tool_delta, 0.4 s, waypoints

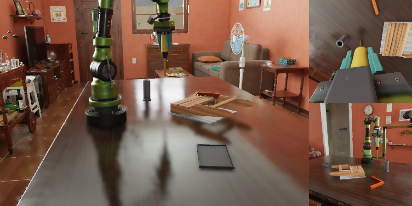R 51 92 1390, 6 99 11, 84 1 -54, 37. Camera 382, 0 27 96, 100 2 0

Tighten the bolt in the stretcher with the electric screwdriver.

R508664489495499532490
